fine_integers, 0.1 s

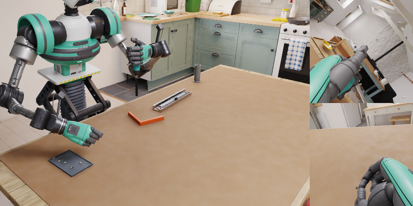R 533 -255 86, -6 76 -65, 99 14 8, 0, tips 17 40 106, 19 52 108, 7 45 63, -10 43 56, -22 41 51. L 446 -39 369, -65 -76 5, -76 65 -3, 0, tips 65 -96 79, 22 -46 82, 5 -44 82, -11 -38 79, -29 -51 78. Base. Camera 1334 -843 658, -60 69 -41, 75 66 1
53266,-25513,8577,-15496,-18601,-7980,0,1733,3994,10626,1902,5201,10811,653,4474,6269,-1012,4280,5598,-2160,4135,5073,44633,-3876,36928,6357,-14320,7137,0,6488,-9553,7930,2160,-4625,8183,491,-4419,8190,-1076,-3792,7867,-2943,-5109,7791,0,0,0

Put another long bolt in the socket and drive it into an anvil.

52886,-23336,9028,-14822,-17845,-8570,0,1947,5517,9674,2331,3699,9615,652,4479,6266,-1027,4253,5615,-2084,4047,5148,45157,-8498,38274,5948,-14538,6668,0,6444,-9553,7968,2168,-4675,7920,493,-4429,7845,-1093,-3956,7566,-2948,-5143,7782,-2,1,-1
